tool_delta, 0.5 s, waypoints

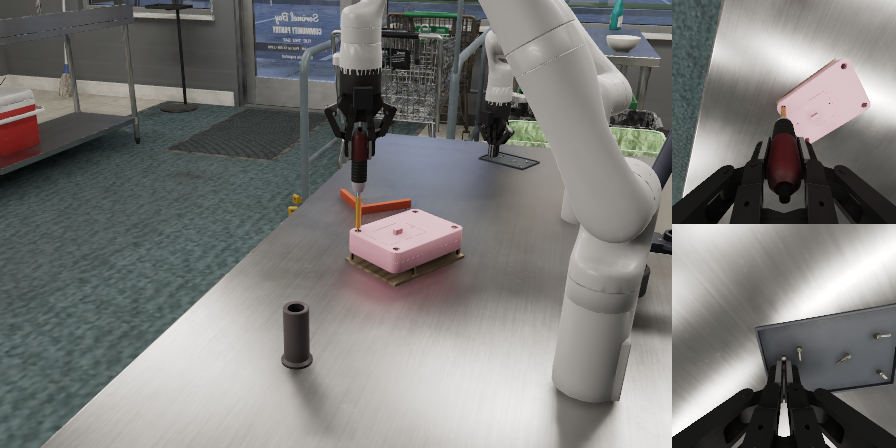R 473 551 1881, 0 100 0, 57 0 -82, 2. L 45 340 1175, 1 100 2, 100 -1 7, 29. Camera 579, 0 39 92, 100 0 0

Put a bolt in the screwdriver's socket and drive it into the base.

R500500501500500500498 L500500504500500500471
